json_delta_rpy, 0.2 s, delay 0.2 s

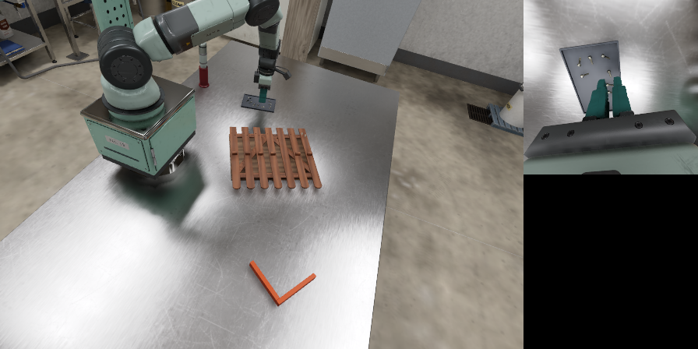R 222 459 51, 0 0 -100, 31 -95 0, 12. Camera 527 -560 773, -16 64 -75, 92 37 12

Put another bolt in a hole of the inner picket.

{"arm": {"position": {"x": 1.4, "y": 0.4, "z": -3.5}}}
